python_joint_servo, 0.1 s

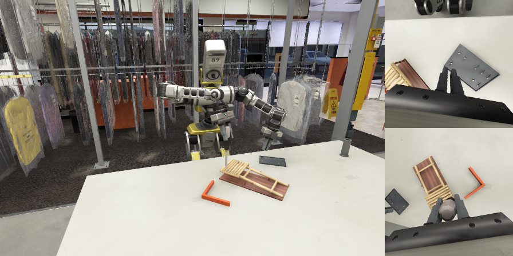R joints 111 28 -103 84 97 -69 30, 566 -91 246, 35 17 -92, 42 -91 -1, 27. L joints 45 49 -41 106 -102 97 -146, 425 209 85, -1 -29 -96, 17 94 -28, 8. Torso joints 351. Base. Camera 1436 -471 630, -92 22 -34, 24 97 -2
right.servo_j([1.933, 0.495, -1.802, 1.465, 1.694, -1.205, 0.532])
right.gripper.move(0.027)
left.servo_j([0.777, 0.848, -0.720, 1.845, -1.778, 1.686, -2.555])
left.gripper.move(0.008)
torso.move(0.351)
base.move(0.000, 0.000, 0.000)

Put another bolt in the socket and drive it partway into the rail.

right.servo_j([1.935, 0.495, -1.800, 1.465, 1.696, -1.207, 0.532])
right.gripper.move(0.000)
left.servo_j([0.822, 0.850, -0.819, 1.883, -1.878, 1.737, -2.727])
left.gripper.move(0.009)
